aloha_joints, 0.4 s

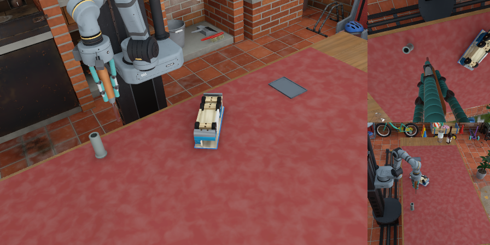R joints 7 39 4 96 -29 96 72, 414 -232 277, 0 0 -100, -53 85 0, 32. Torso joints 676. Base. Camera 1429 -386 906, -72 29 -63, 46 88 -13
[0.129, 0.685, 0.066, 1.675, -0.511, 1.678, 1.262, 0.25, 0.676, 0.000, 0.000, 0.000]

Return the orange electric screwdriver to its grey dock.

[0.256, 0.768, 0.140, 1.677, -0.470, 1.572, 1.257, 0.00, 0.676, 0.000, 0.000, 0.000]
